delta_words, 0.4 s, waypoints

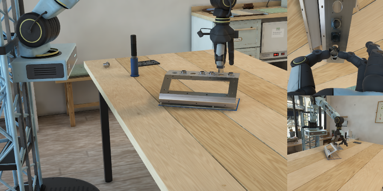R 312 435 1723, 0 100 -1, 30 1 96, 20, tips 0 -25 158, 30 100 174, 0 18 160, -30 100 174. Camera 579, -1 31 95, 100 3 0

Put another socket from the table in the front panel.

R right 3 down 7 away 1 tipaway 3 tipleft 9 close 15t500503498i500501500m500495498r500500500
